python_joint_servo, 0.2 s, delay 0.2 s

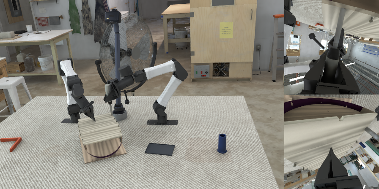R joints 35 -10 118 39 69 1, 284 -67 129, 21 59 -78, -68 66 31, 0. L joints 70 -35 137 6 103 4, 206 -6 221, 52 -81 -28, 84 54 0, 29. Camera 1657 535 852, -91 -20 -37, -18 98 -8
right.servo_j([0.609, -0.171, 2.054, 0.679, 1.199, 0.017])
right.gripper.move(0.000)
left.servo_j([1.227, -0.618, 2.383, 0.098, 1.792, 0.067])
left.gripper.move(0.029)

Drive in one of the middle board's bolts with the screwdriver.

left.gripper.move(0.019)
